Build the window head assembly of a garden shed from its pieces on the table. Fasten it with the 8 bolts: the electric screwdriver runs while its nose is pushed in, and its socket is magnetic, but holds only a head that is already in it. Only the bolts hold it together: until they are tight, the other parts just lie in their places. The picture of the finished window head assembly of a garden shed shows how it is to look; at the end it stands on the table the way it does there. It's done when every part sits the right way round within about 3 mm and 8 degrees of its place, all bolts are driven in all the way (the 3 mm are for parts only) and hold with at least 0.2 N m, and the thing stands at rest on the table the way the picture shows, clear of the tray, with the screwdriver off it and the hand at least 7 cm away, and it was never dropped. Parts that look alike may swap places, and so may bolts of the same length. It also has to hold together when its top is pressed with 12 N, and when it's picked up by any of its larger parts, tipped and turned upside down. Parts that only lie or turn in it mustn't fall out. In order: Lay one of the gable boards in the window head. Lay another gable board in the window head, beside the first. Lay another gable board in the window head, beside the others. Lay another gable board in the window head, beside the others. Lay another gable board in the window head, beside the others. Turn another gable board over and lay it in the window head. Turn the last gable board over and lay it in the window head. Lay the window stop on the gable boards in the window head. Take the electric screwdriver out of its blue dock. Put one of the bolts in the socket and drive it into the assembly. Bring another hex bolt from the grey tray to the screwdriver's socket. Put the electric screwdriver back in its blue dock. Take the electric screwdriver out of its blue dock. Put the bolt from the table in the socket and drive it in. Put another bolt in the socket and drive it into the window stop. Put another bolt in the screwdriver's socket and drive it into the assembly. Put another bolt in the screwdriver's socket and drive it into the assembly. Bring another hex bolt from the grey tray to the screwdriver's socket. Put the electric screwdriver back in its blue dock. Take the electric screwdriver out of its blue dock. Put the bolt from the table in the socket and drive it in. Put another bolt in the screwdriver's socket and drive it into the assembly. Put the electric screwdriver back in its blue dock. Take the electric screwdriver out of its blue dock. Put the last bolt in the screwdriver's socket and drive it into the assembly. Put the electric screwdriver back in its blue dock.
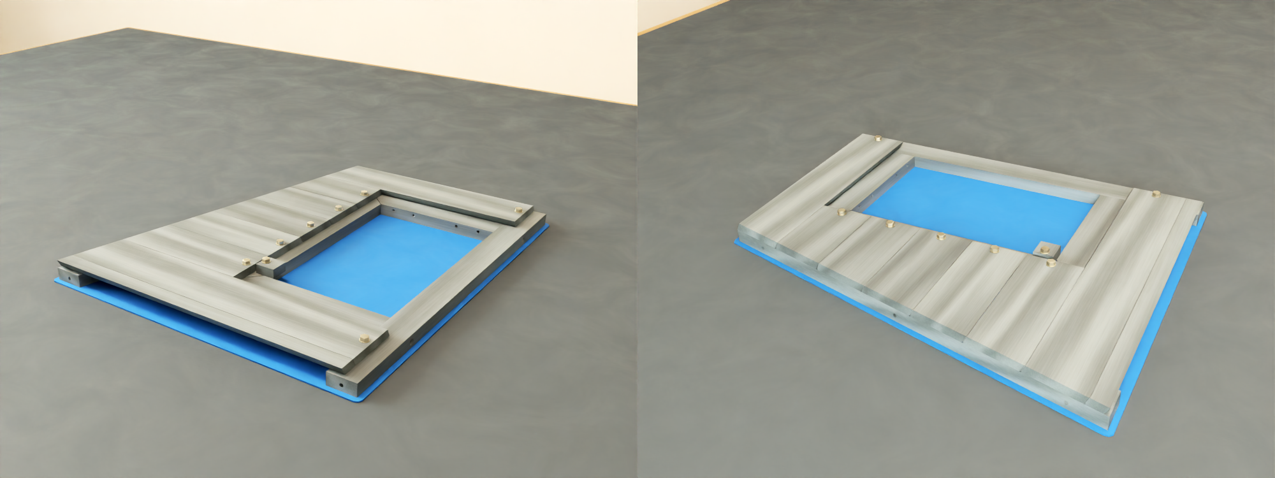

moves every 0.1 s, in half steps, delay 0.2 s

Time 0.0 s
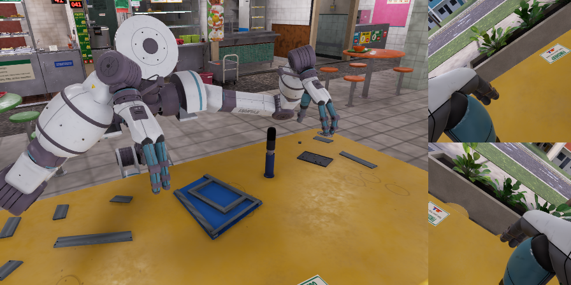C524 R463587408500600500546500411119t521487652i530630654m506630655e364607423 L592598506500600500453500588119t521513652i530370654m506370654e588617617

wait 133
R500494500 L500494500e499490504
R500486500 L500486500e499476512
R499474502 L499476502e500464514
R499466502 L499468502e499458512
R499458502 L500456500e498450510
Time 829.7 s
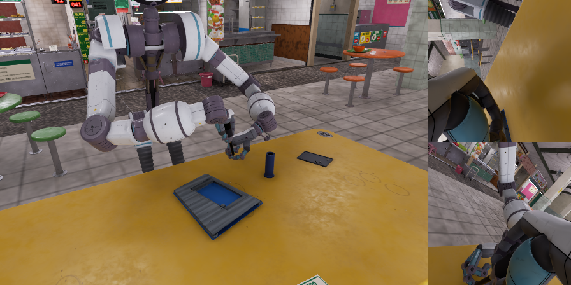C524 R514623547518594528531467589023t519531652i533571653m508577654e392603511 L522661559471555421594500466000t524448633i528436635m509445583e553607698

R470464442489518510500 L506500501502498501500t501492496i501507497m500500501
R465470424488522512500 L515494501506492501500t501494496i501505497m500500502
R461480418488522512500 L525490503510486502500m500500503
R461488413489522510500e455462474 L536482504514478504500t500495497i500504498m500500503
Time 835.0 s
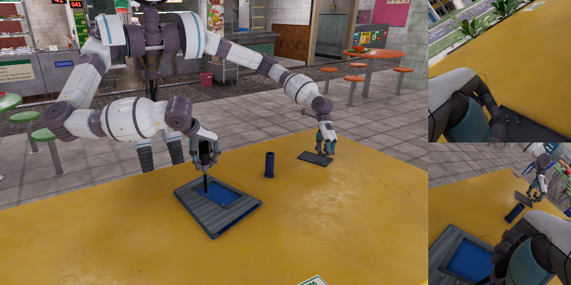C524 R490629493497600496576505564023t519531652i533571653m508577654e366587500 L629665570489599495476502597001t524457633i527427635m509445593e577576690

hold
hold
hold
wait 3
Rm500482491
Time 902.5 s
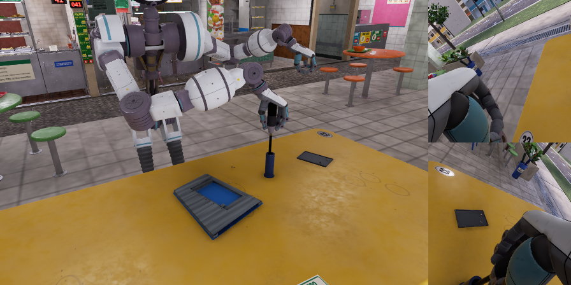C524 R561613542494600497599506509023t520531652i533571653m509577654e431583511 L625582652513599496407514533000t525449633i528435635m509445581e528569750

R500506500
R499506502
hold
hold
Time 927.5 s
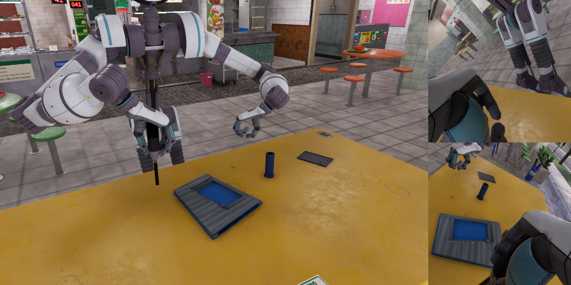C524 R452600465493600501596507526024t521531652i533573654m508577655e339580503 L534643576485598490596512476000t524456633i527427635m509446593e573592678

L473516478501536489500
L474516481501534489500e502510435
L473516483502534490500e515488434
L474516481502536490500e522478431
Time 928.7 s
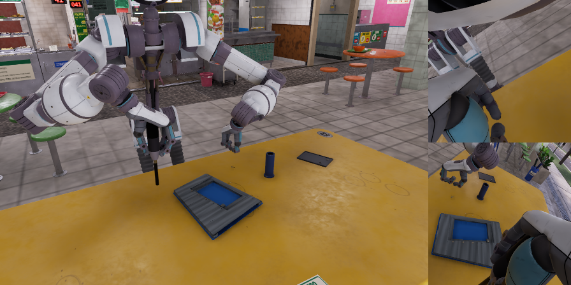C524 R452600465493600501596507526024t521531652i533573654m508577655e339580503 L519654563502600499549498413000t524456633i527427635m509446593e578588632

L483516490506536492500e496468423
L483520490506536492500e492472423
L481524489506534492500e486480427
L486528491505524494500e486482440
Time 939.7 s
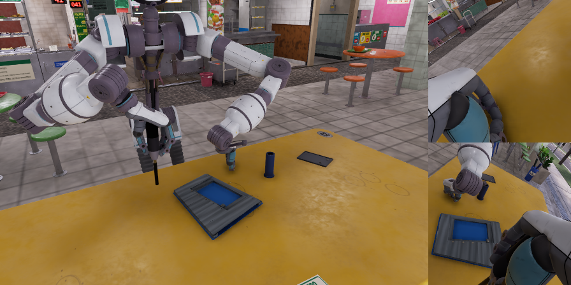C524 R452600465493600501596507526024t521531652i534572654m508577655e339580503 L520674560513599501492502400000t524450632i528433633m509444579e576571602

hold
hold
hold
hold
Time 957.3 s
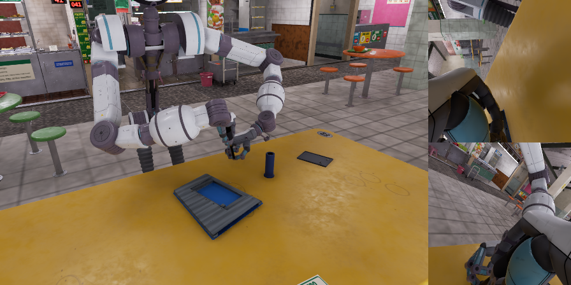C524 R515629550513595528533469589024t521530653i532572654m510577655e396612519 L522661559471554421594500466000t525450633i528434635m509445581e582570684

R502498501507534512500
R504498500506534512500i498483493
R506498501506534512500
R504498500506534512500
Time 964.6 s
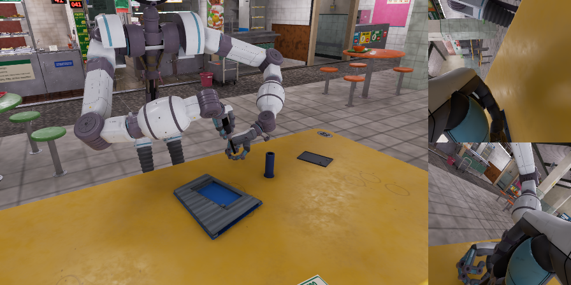C524 R513619545517594528535467588024t522530653i533572654m508577655e390600509 L522661559471554421594500466000t525450633i528434635m509445581e582570684

R498498499503494504500
R498498499501498503500
hold
hold
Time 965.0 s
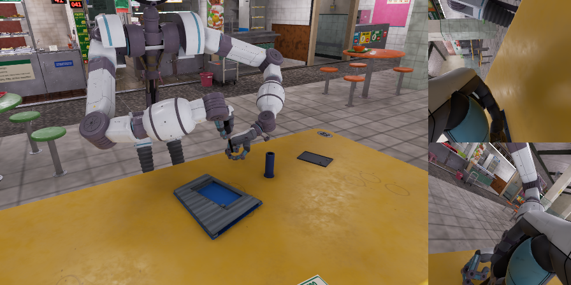C524 R513619545513594532531465588024t521530653i533572654m508577655e393600509 L522661559471554421594500466000t525450633i528434635m509445581e582570684

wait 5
R500498500
R501502503
R503510508
R504518511
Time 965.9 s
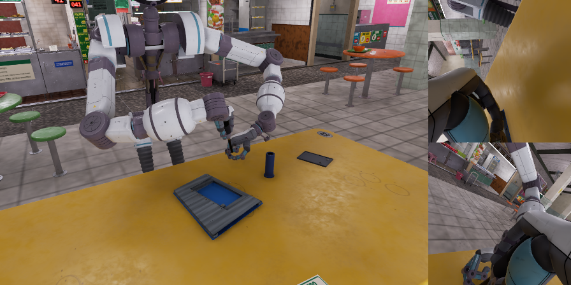C524 R513619545513594532532465588024t521530653i533572654m508577655e393600509 L522661559471554421594500466000t525450633i528434635m509445581e582570684

R506522512
R506524510
R506524510
R504518506
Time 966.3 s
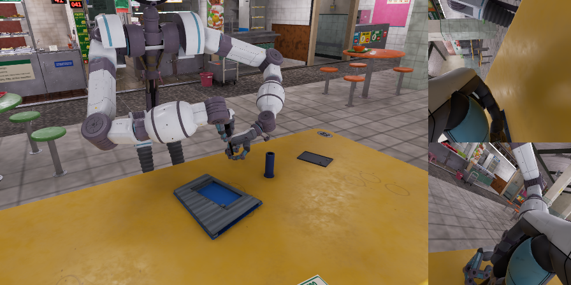C524 R514624548513594532531465588024t521530653i533572654m508577655e394603511 L522661559471554421594500466000t525450633i528434635m509445581e582570684

R502512505
R501504503 L499498502
R501502503
hold
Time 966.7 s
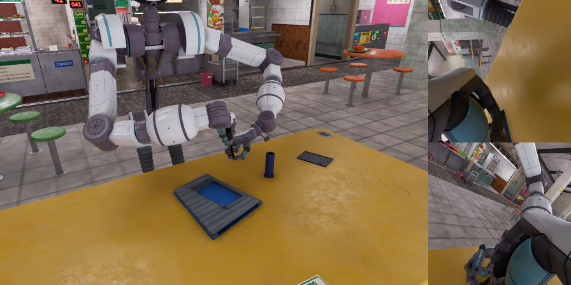C524 R514628549513594532532465588024t521530653i533572654m508577655e394604512 L522661559471554421594500466000t525450633i528434635m509445581e582570684

R500498500
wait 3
R500498500
R500500500
hold
R500500500
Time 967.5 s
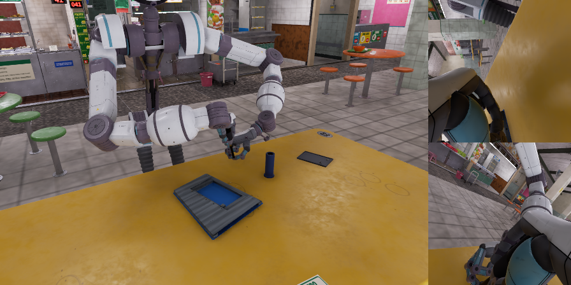C524 R515628549513594532532465588024t521530653i533572654m508577655e394604512 L522661559471554421594500466000t525450633i528434635m509445581e582570684

hold
hold
L501500498
hold
R501498503 L500500500
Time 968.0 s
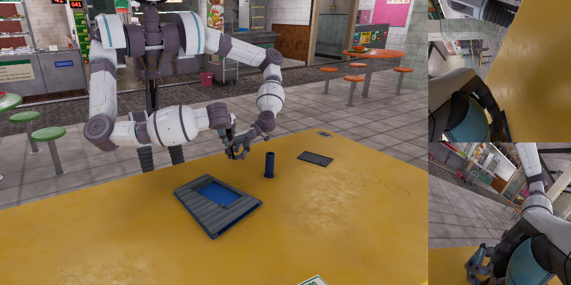C524 R515629549513594532532465588024t521530653i533572654m508577655e394604512 L522661559471554421594500466000t525450633i528434635m509445581e582570684

R501500503
hold
hold
hold
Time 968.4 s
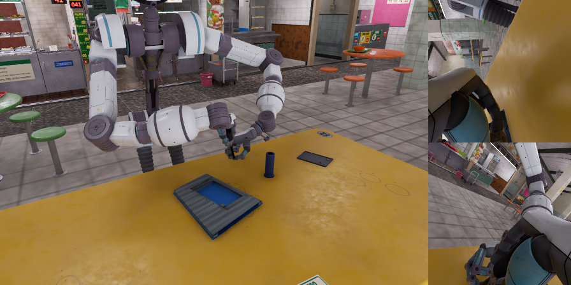C524 R515629549513594532532465588024t521530653i533572654m508577655e394605513 L522661559471554421594500466000t525450633i528434635m509445581e582570684

Rt501531491
hold
R500498500
R499500502
hold
R500500500
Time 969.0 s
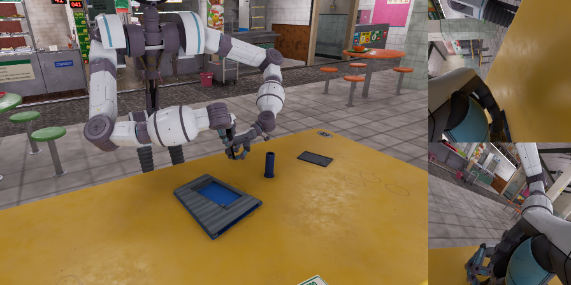C524 R515629549513594532532465588024t521530653i533572654m508577655e394605513 L522661559471554421594500466000t525450633i528434635m509445581e582570684

R500500500
hold
hold
Rt502531490
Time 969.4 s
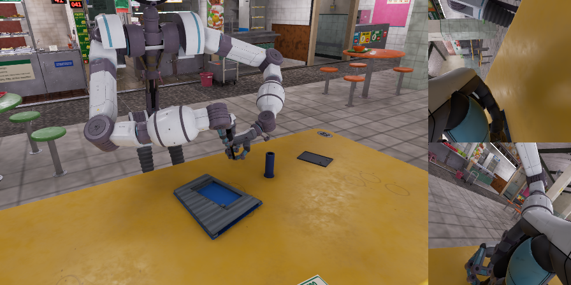C524 R515629549513594532532465588024t521530653i533572654m508577655e394605513 L522661559471554421594500466000t525450633i528434635m509445581e582570684

R498496499
R496490498
hold
R497494501
hold
R499502502
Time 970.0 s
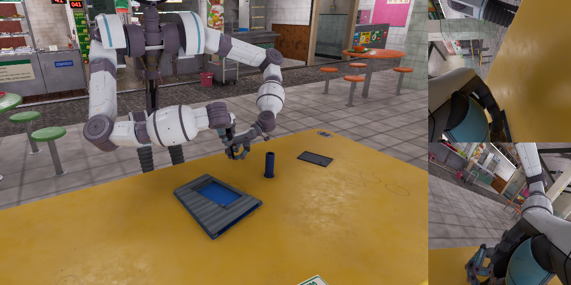C524 R514628549513594532532465588024t521530653i533572654m508577655e394605512 L522661559471554421594500466000t525450633i528434635m509445581e582570684

R501504503
R500504500
R502500496
R504500497
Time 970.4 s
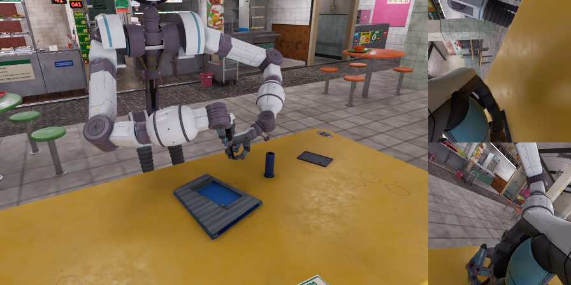C524 R514629549513594532532465588024t521530653i533572654m508577655e394605513 L522661559471554421594500466000t525450633i528434635m509445581e582570684

R505500498e504494495
R504500500
R504498502
hold
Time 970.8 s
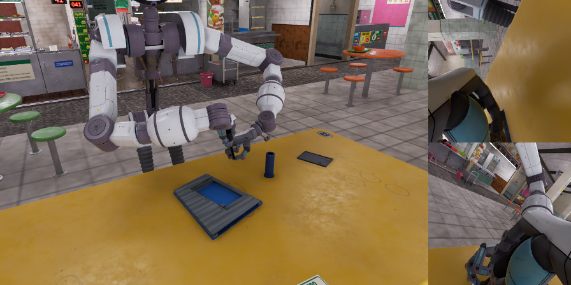C524 R515629549513594532531465588024t521530653i533572654m508577655e395604512 L522661559471554421594500466000t525450633i528434635m509445581e582570684

R501498503
R498498504
R496498503
R495498502t503530491
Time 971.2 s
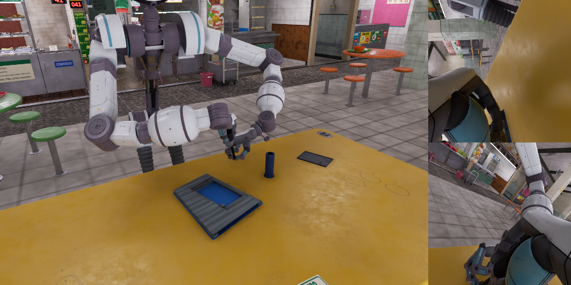C524 R515629549513594532532465588024t521530653i533572654m508577655e395604512 L522661559471554421594500466000t525450633i528434635m509445581e582570684

Rt503531491
R497500501
R498500499
R499500497m500481491
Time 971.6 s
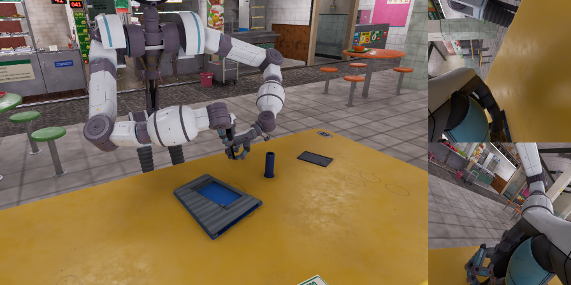C524 R515629550513594532532465588024t521530653i533572654m508577655e394605512 L522661559471554421594500466000t525450633i528434635m509445581e582570684

hold
R501500498
Rm498482491
R503498499
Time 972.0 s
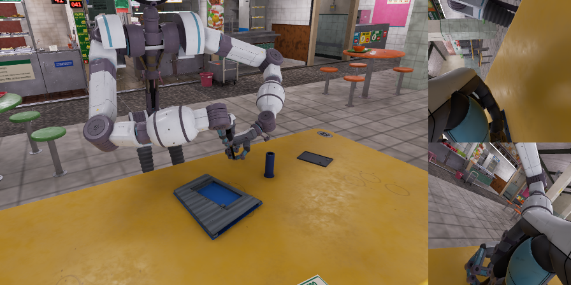C524 R515629549514593533531465588024t521530653i533572654m510577655e394605512 L522661559471554421594500466000t525450633i528434635m509445581e582570684

hold
L499498502
R499498502m499481491
hold
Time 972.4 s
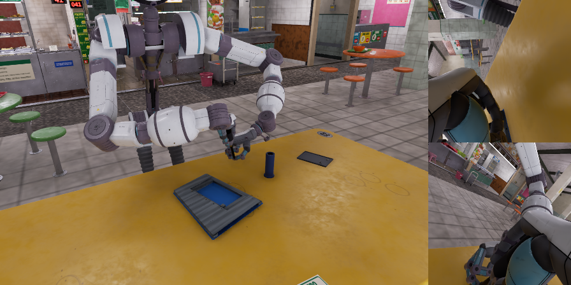C524 R515629549513593533531465588024t521530653i533572654m509577655e395605512 L522661559471554421594500466000t525450633i528434635m509445581e582570684

hold
R498498499t503531490
Rm498482491
hold
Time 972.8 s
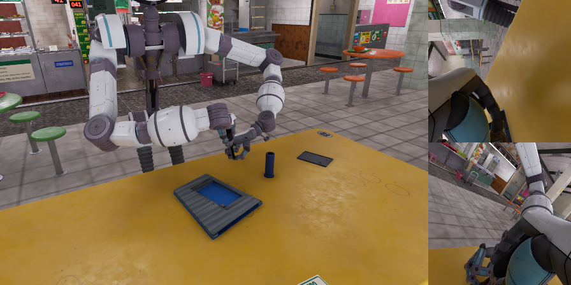C524 R515629549513594533531465588024t521530653i533572654m510577655e394605512 L522661559471554421594500466000t525450633i528434635m509445581e582570684

hold
Rm499481491
hold
hold
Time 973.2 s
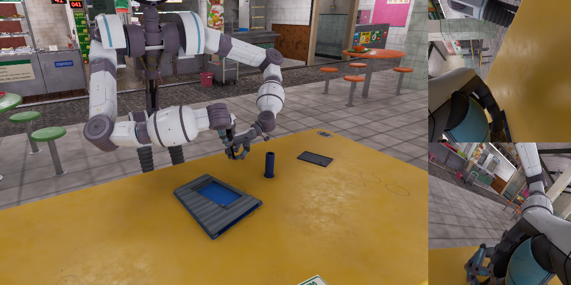C524 R515629549513594533531465588024t521531652i533572654m509577655e394605512 L522661559471554421594500466000t525450633i528434635m509445581e582570684

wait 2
R499498502
hold
R501500503500512504500
R502500501505526509500
R501498498506532512500
R501498498506534512500
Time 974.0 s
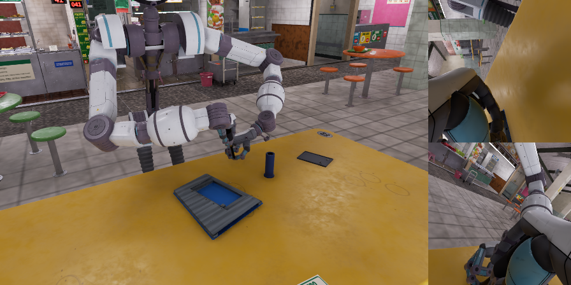C524 R515629550513594533538465586024t521530652i533572654m509577655e392606513 L522661559471554421594500466000t525450633i528434635m509445581e582570684

R503500499506534512500
R503500499506534512500e466504497
R503498499506536512500
R502498501506536512500
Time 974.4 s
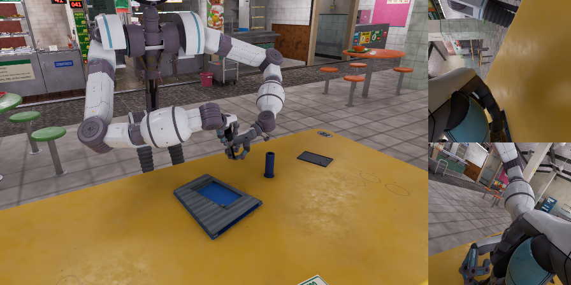C524 R516629550513593535564466569024t521531652i533572654m509577655e385607513 L522661559471554421594500466000t525450633i528434635m509445581e582570684

R500498500506534512500
R499500502506534512500
R499500502506534512500
R500498500504534511500
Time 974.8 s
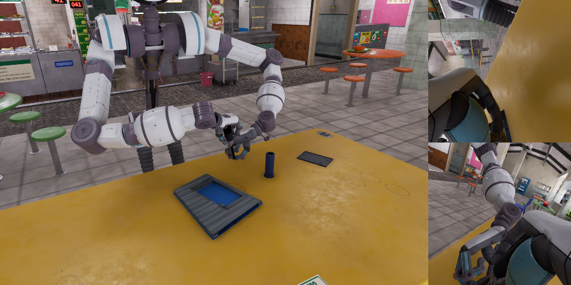C524 R516629550513592536582470548024t521531652i533572654m509577655e379608513 L522661559471554421594500466000t525450633i528434634m509445581e582570684

R501498498504534511500
R503496499506534512500e479500501 L500502500i500501500
R503498499506534512500 L500502500
R500498500499494497500 L500500500
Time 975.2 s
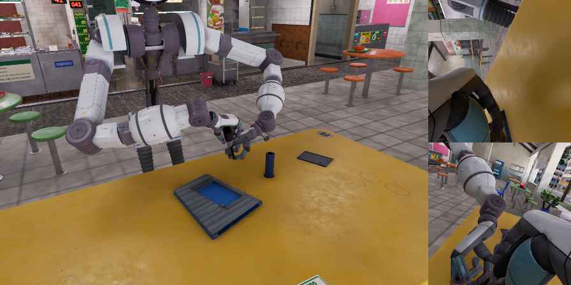C524 R516629550514592537594476524024t521530653i533572654m509577655e375608514 L522661559471554421594500466000t525449633i528435634m509445581e582570684

Lt500498499
hold
hold
hold
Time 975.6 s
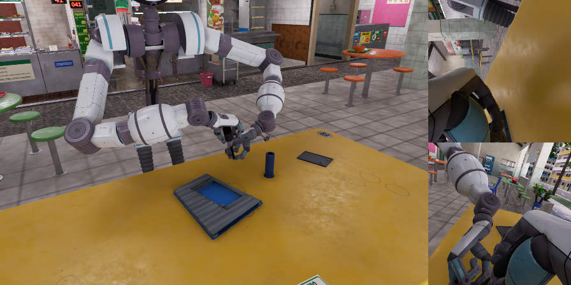C524 R516629550514592537593476526024t521530653i533572654m509577655e375608513 L522661559471554421594500466000t525449633i528435634m509445581e582570684

L499496502
hold
hold
L500502500
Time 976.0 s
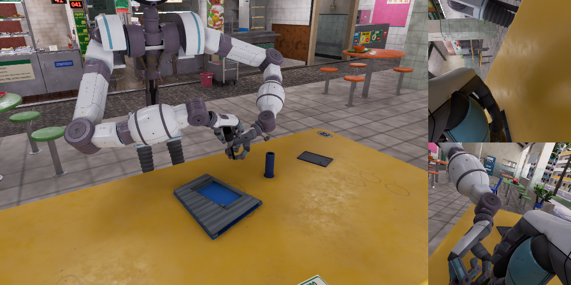C524 R516629550514592537593475526024t521530653i533572654m509577655e375608513 L522660559471554421594500466000t525449633i528435634m509445581e582570684

hold
hold
hold
hold
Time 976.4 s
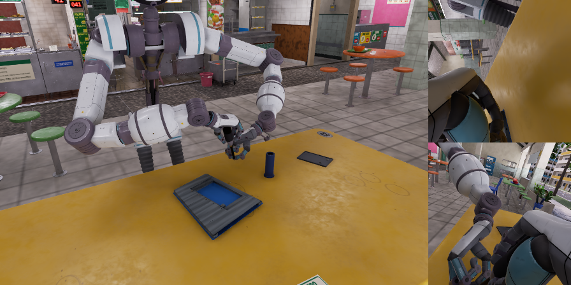C524 R516629550514592537593475526024t521530653i533572654m509577655e375608513 L522661559471554421594500466000t525449633i528435634m509445581e582570684

hold
hold
hold
hold
hold
hold
hold
hold
hold
hold
Rt504531491
hold
hold
Rt503531490
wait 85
Rt502531490
hold
hold
